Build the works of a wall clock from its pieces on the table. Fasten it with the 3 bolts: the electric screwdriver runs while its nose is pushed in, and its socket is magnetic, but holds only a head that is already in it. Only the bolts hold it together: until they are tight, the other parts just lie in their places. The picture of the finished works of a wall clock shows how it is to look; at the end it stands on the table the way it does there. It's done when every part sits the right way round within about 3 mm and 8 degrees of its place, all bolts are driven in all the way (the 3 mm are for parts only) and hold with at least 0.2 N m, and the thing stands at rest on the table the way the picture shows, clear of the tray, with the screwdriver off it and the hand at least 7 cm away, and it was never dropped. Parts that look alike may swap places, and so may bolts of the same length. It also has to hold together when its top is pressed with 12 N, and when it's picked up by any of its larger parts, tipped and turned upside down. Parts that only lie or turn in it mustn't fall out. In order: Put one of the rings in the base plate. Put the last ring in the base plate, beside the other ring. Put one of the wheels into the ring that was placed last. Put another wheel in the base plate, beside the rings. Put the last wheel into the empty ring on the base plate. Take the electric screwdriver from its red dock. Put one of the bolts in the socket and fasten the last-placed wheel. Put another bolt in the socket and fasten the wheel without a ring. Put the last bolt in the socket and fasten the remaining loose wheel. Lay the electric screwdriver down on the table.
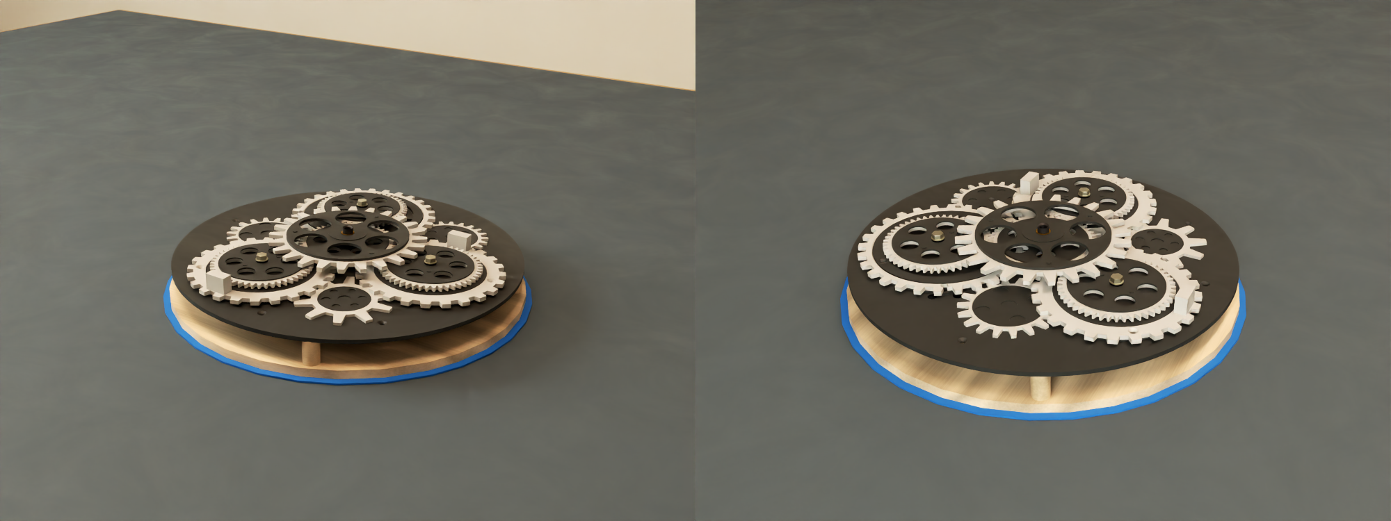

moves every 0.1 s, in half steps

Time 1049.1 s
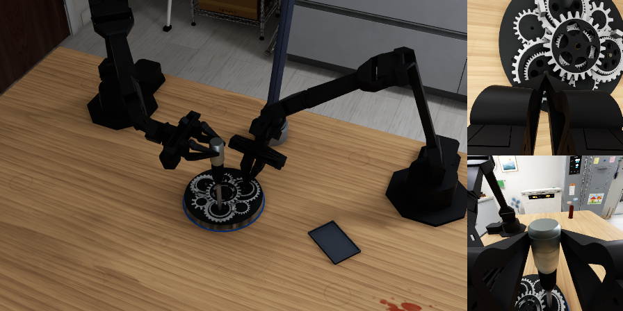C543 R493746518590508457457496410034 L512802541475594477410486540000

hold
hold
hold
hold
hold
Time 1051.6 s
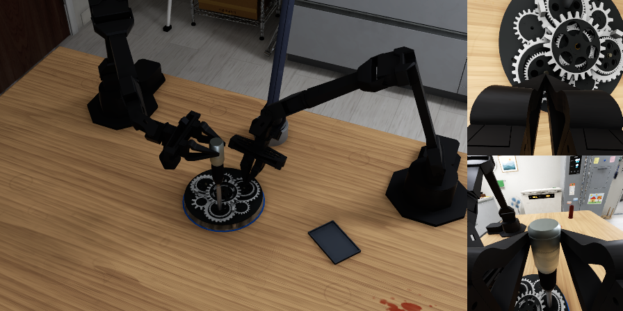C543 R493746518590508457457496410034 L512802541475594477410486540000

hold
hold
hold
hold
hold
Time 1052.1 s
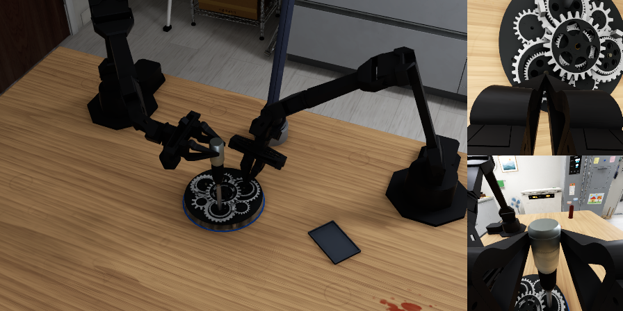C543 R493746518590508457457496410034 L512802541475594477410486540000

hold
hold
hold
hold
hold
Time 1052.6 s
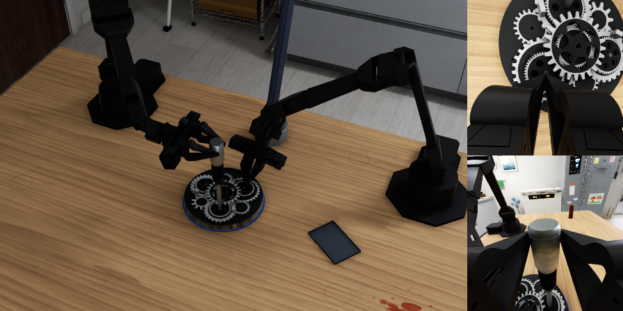C543 R493746518590508457457496410034 L512802541475594477410486540000

hold
hold
hold
hold
R445460454
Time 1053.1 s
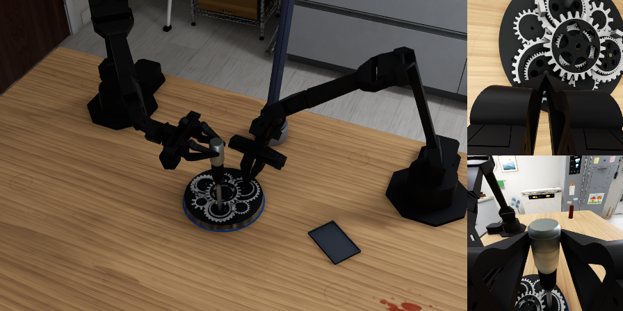C543 R493746518590508457457496410034 L512802541475594477410486540000

R444460452
R441460452
R440462451494518492500
R438462447
R436462446
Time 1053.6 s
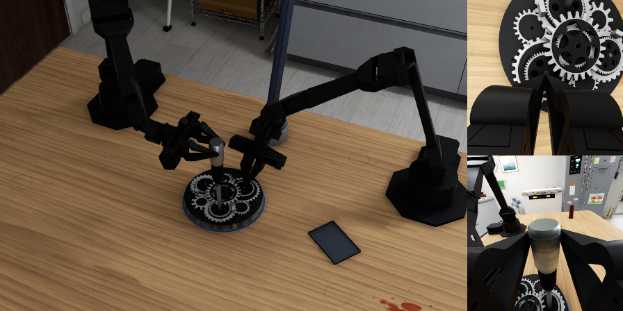C543 R493746518590508457458496410034 L512802541475594477410486540000

R434464446
R431464442
R430466441494520492500
R429466439
R427466438
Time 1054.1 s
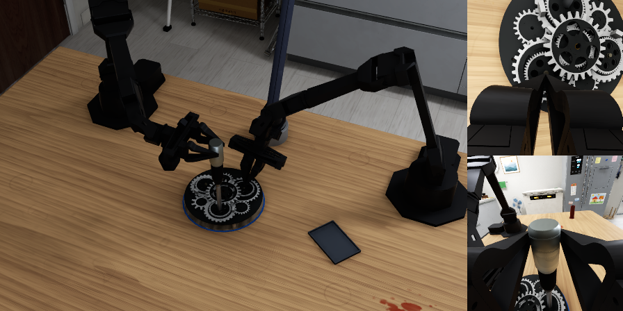C543 R492746518591507459459497409034 L512802541475594477410486540000

R427466438495522494500
hold
hold
hold
hold
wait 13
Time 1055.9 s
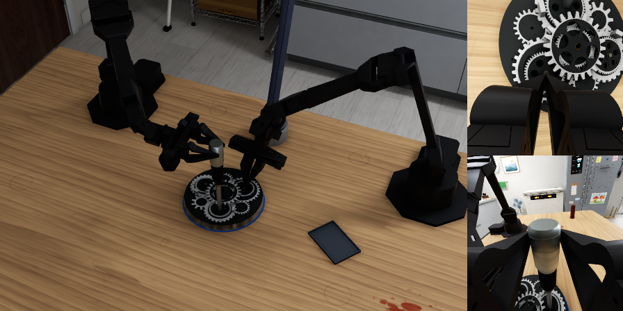C543 R493746517591507459459497409034 L512802541475594477410486540000

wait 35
R424468443
hold
R423468442
R421470440
R420470438495522494500
R418472435
R415472432497524493500
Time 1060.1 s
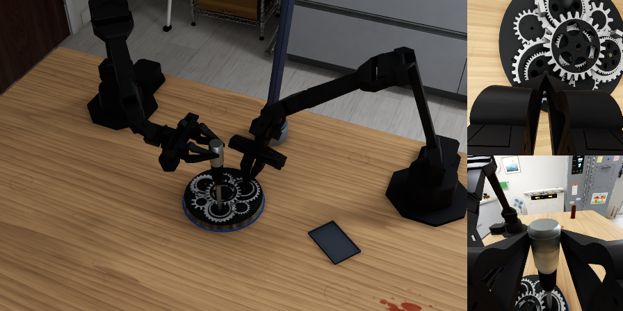C543 R493746517591507460460498408034 L512802541475594477410486540000

R413472429
R410474429
R407474428
hold
hold
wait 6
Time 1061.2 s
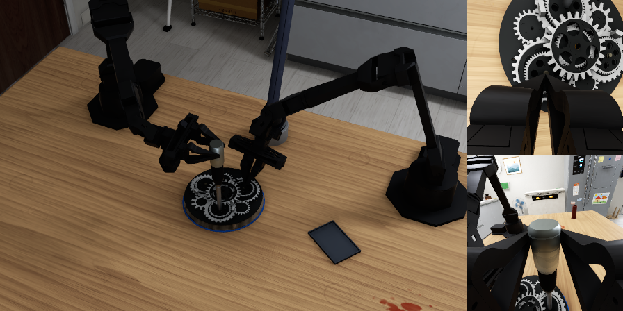C543 R493746517592506461461498408034 L512802541475594477410486540000

hold
R405474430
hold
hold
hold
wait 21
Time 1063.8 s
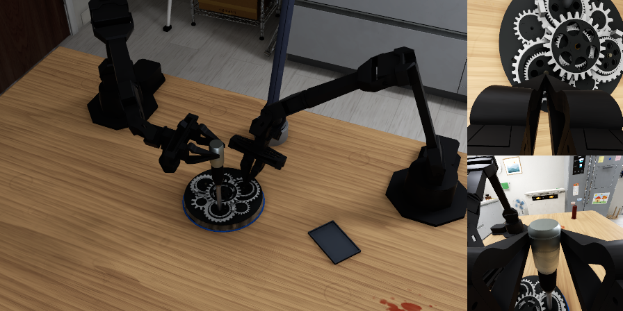C543 R493746517592506461461498408034 L512801541475594477410486540000

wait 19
R407482431498528494500 L533566507
R412492432501526494500 L533564507
R415494435 L532564505
R420494441499524496500 L531562506
R425492447498524497500 L529562505503496482500
R431490452496522498500 L528560506
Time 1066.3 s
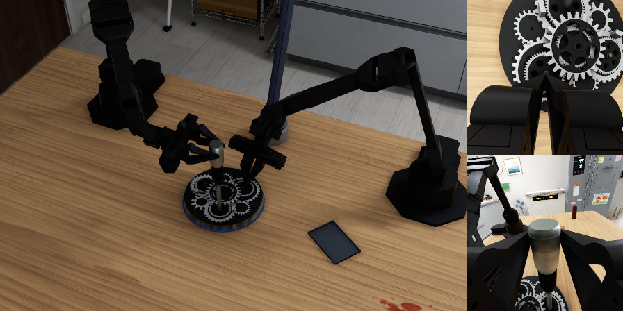C543 R493746517592506461461498408034 L512801540475594477410486540000

R438486460493520498500 L526558507
R444484465 L523556507503498485500
R451480470492518499500
R454478475492516499500 L521554507
R461476480490514500500 L521552507
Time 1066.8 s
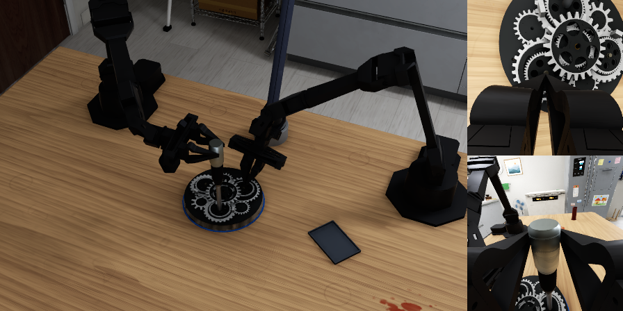C543 R493746518592505461461496408034 L512801541475594477410486540000

R463474483490514500500 L518552506
R468472485490512500500 L518550506503498488500
R472470487490512500500
R476470489 L516548508
R480468491490510497500 L516546508
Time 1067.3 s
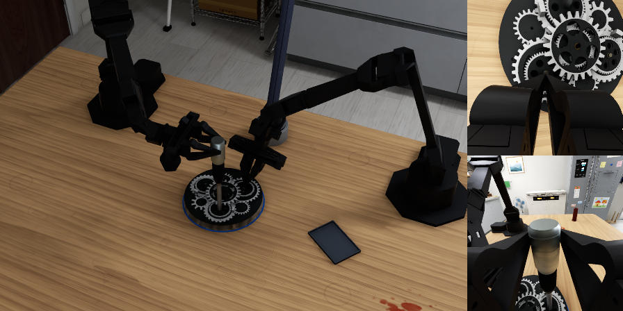C543 R494746520592506461462492408034 L512802541475594477410486540000

R482468494490510497500
R488466497490508497500 L513546507
R490462500490506497500
R494460505489504499500
R496458508
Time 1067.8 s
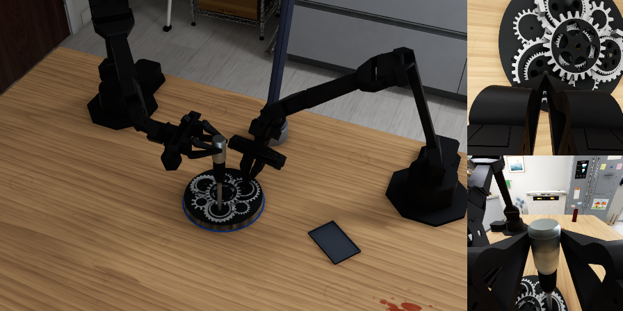C543 R494746521592506461462490408034 L512802541475594477410486540000

R497456510488504497500
R496456508
hold
R495456507
R495456507492502496500
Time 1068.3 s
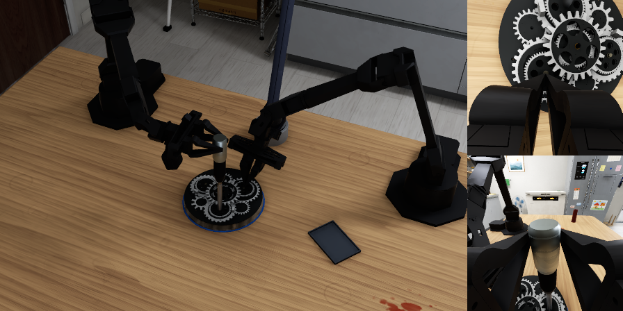C543 R495746522592506460461488409034 L512802541475594477410486540000

hold
hold
hold
hold
hold
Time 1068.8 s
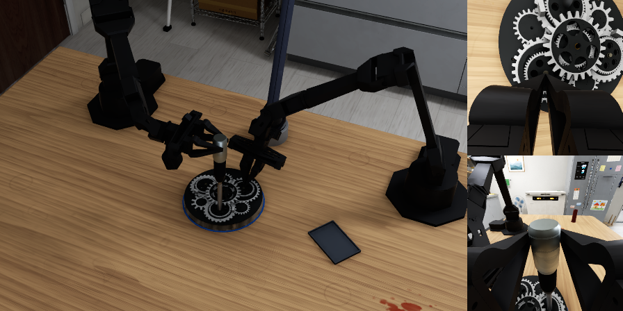C543 R495746522592506460461488409034 L512802541475594477410486540000

hold
hold
hold
hold
hold
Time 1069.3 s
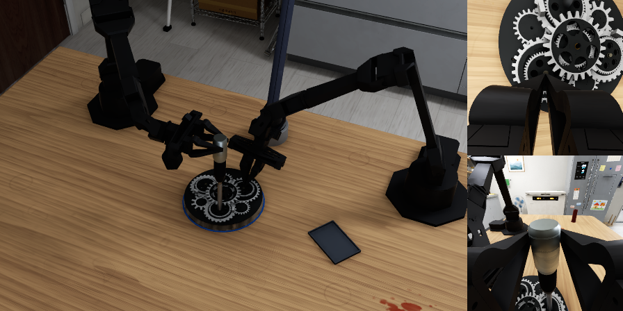C543 R495746522592506460461488409034 L512802541475594477410486540000

hold
hold
hold
hold
hold
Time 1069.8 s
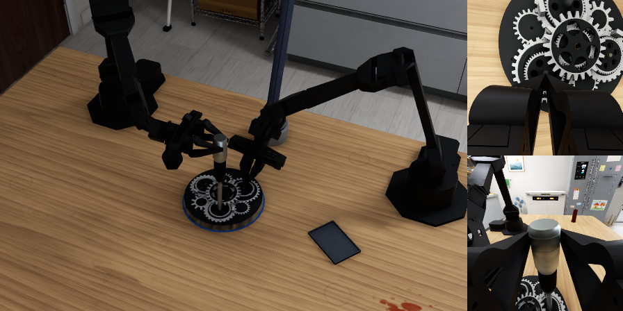C543 R495746522592506460461488409034 L512802541475594477409486540000

hold
hold
hold
hold
hold
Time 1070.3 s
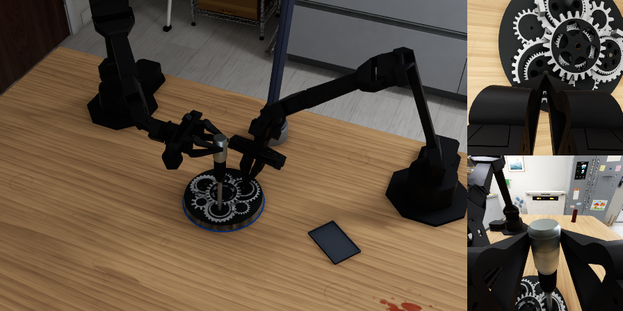C543 R495746522592506460461488409034 L512802541475594477409486540000

hold
hold
hold
hold
hold
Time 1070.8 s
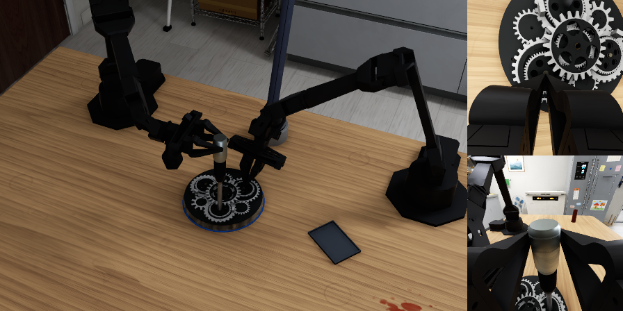C543 R495746522592506460461488409034 L512802541476594477409486540000

hold
hold
hold
hold
hold
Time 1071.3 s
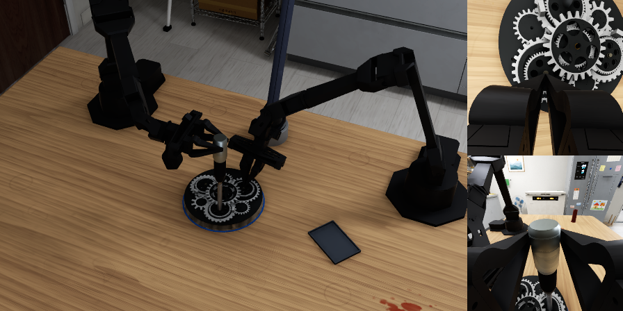C543 R495746522592506460461488409034 L512802541476594477409486540000

hold
hold
hold
hold
hold
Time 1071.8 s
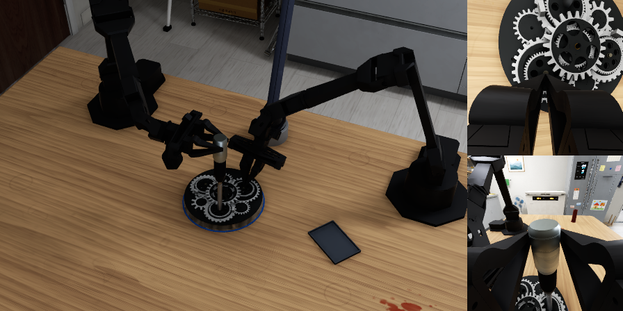C543 R495746522592506460461488409034 L512802541476594477409486540000

hold
hold
hold
hold
hold
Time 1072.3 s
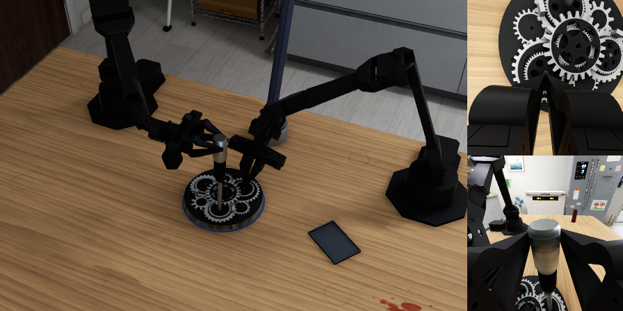C543 R495746522592506460461488409034 L512802541476594477409486540000

hold
hold
hold
hold
hold
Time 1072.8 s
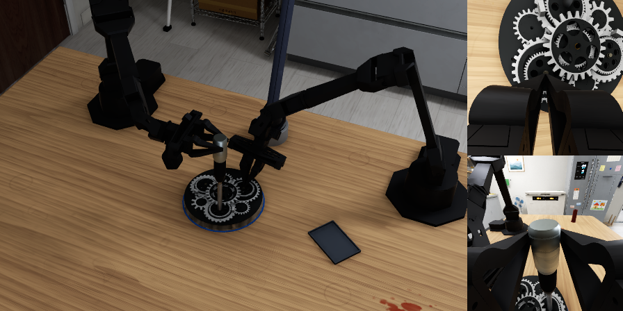C543 R495746522592506460461488409034 L512802541476594477409486540000

hold
hold
R495458504
R496464501493498495500
R497468500493494495500
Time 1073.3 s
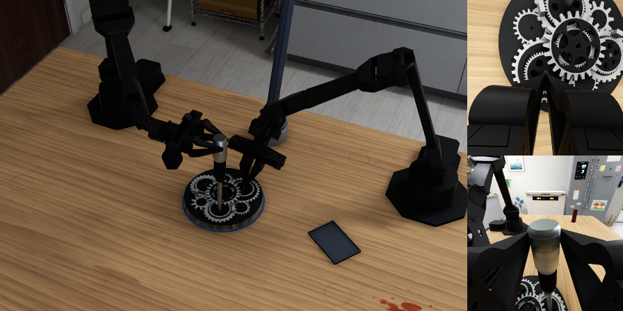C543 R495746522592506461461488409034 L512802541476594477409486540000

R497468500493488495500
R498466497493482495500
R499466498493478495500
R500466500492476493500
R500464500492476493500
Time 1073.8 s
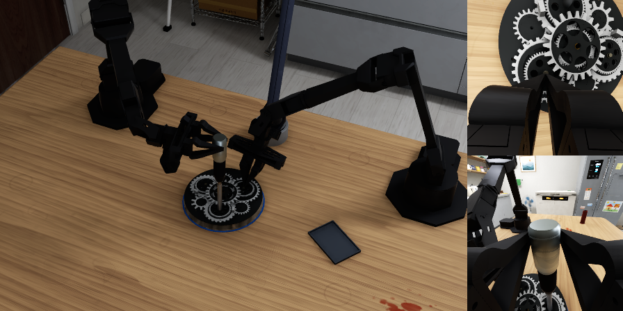C543 R495746522596505473473487404034 L512802541476594477409486540000

R500464500492476493500
R501466502491474495500
R502466503491474495500
R502466503491474495500
R502466503491476495500
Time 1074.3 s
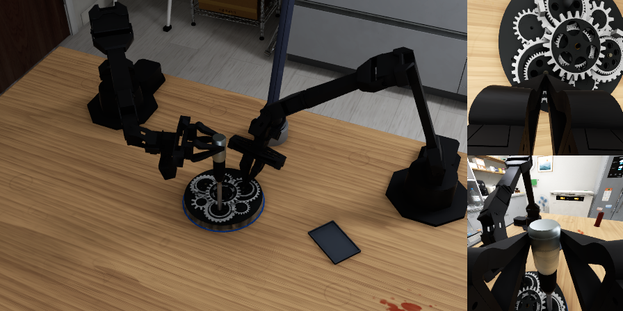C543 R495745523599505490490487401034 L512802541476594477409486540000

R500466503491476495500
R498466504492474493500
R498466504492474493500
R498466504492474493500
R498466504492474493500
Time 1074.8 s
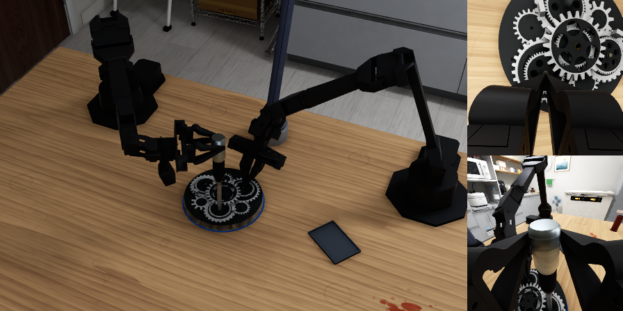C543 R495745524600505507507485401034 L512802541476594477409486540000

R497466505492474493500
R497468505492474493500
R497468505492476493500
R497466505492476493500
R497466505492478493500
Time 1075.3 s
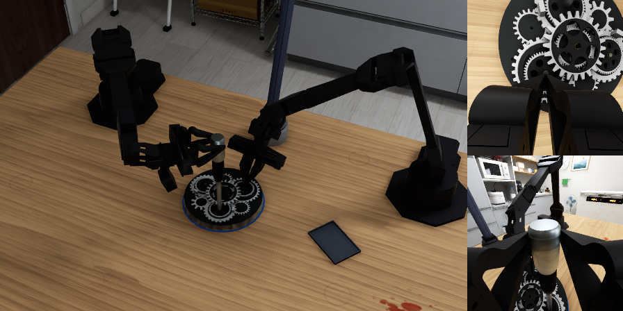C543 R495745525597504523524484404034 L512802541476594477409486540000

R498466504492484493500
R498466504492490493500
hold
hold
hold
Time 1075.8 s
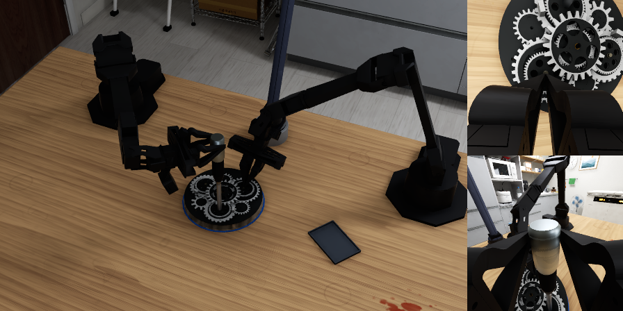C543 R495745525596505529529484406034 L512802541476594477409486540000

hold
hold
hold
hold
hold
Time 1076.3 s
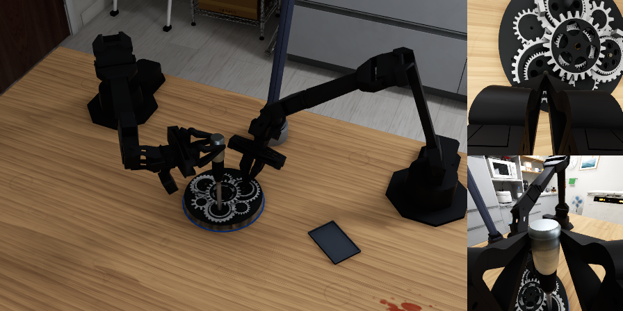C543 R495745525596505529529484406034 L512802541476594477409486540000

hold
hold
hold
hold
hold
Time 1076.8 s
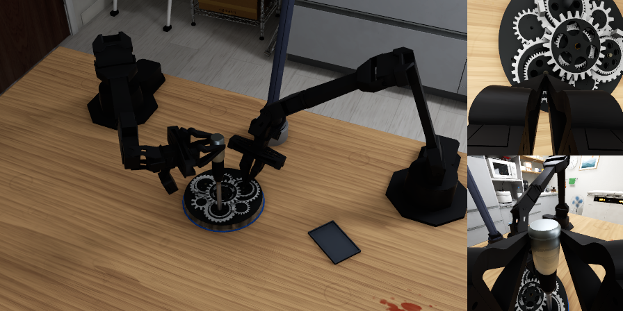C543 R495745525596505529529484406034 L512802541476594477409486540000

hold
hold
hold
hold
hold
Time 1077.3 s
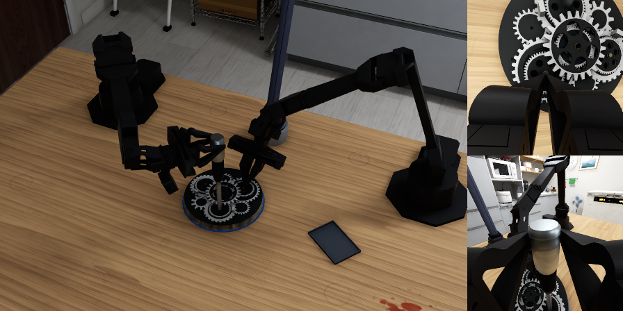C543 R495745525596505529529484406034 L512802541476594477409486540000

hold
hold
hold
hold
hold
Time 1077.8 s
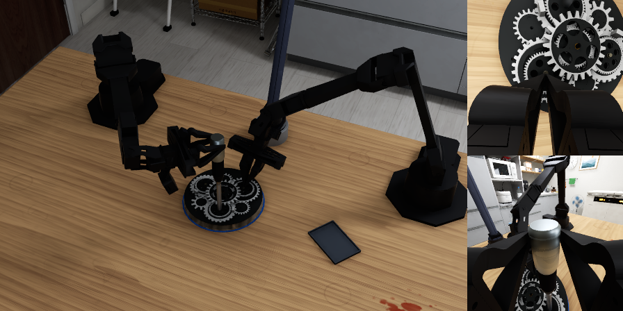C543 R495745525596505529529484406034 L512802541476594477409486540000

hold
hold
hold
hold
L515546506503498490500
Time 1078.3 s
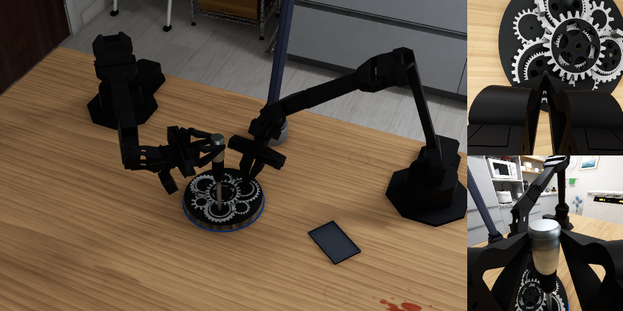C543 R495745525596505529529484406034 L512802541476594477409486540000

hold
hold
hold
hold
R498468501
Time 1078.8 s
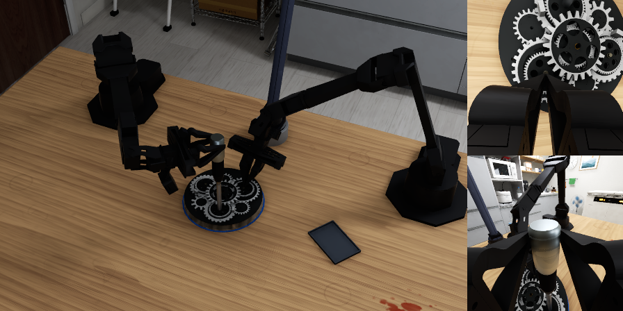C543 R495745525596505529529484406034 L512802541476594477409486540000

hold
hold
hold
hold
hold
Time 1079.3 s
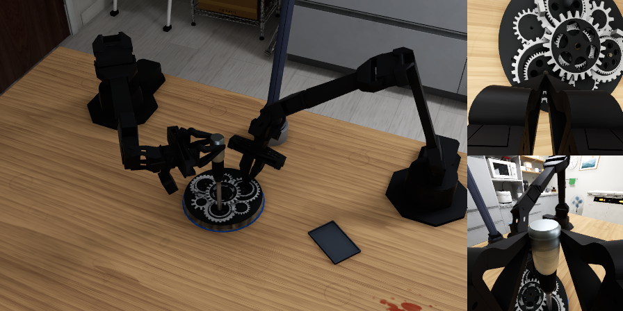C543 R495745525596505529529484406034 L512802541476594477409486540000

hold
hold
hold
hold
hold
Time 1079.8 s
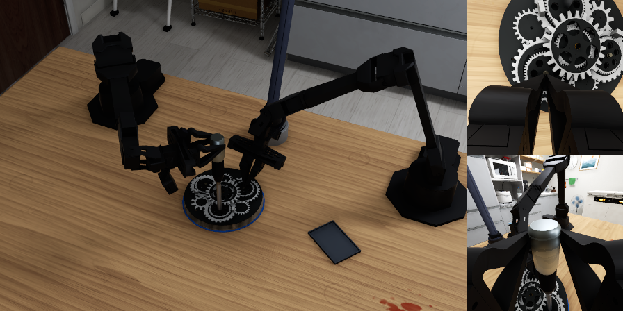C543 R495745525596505529529484406034 L512802541476594477409486540000

hold
hold
hold
hold
hold
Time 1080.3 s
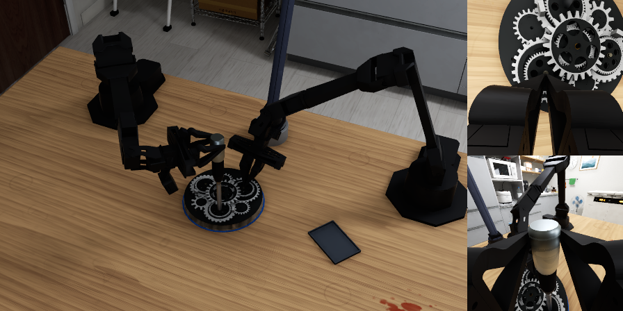C543 R495745525596505529530484406034 L512802541476594477409486540000

hold
hold
hold
hold
hold
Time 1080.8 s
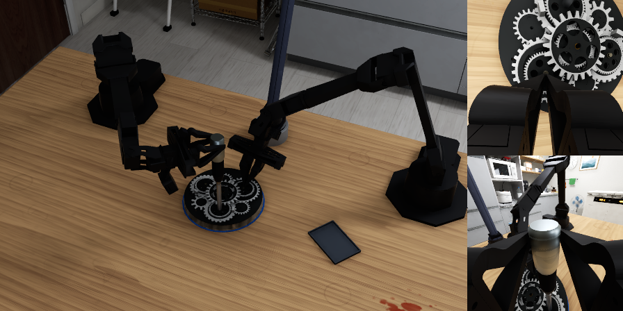C543 R495745525596505529530484406034 L512802541476594477409486540000

L515548506
L517550505
L519550505503498488500
L519552505
L522556505
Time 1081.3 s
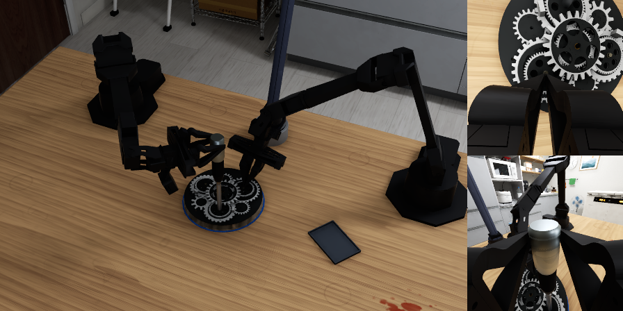C543 R495745525596505529530484406034 L512802541476594477409486540001

L524556504502498486500
L527558504
L528560503503496485500
L529560505502496483500
L531562503
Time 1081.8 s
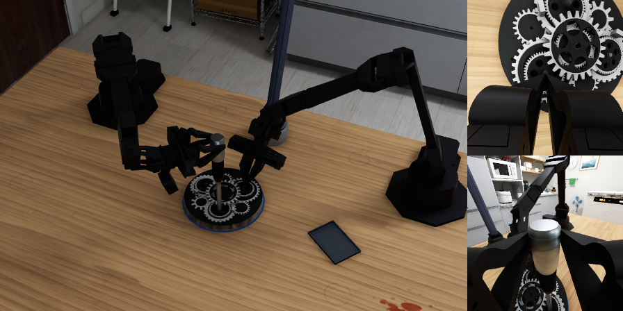C543 R495745525596505529530484406034 L512802541476594477409486540000

L532562505
hold
hold
hold
hold
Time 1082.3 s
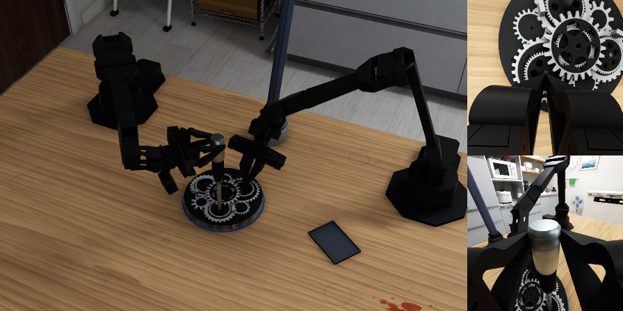C543 R495745525596505529530484406034 L512802541476594477409486540000

hold
hold
hold
hold
hold
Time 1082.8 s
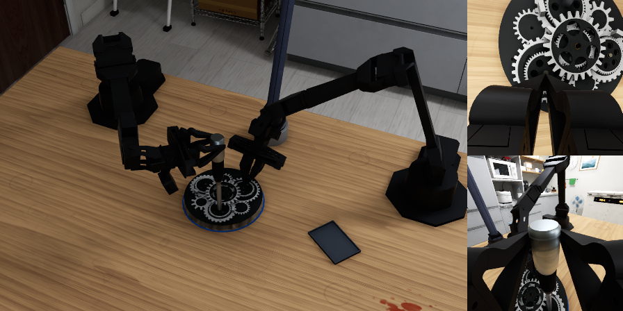C543 R495745525596505529530484406034 L512802541476594477409486540000

hold
R497470502
R493470503494500492500
R488468504
R484468505494500489500
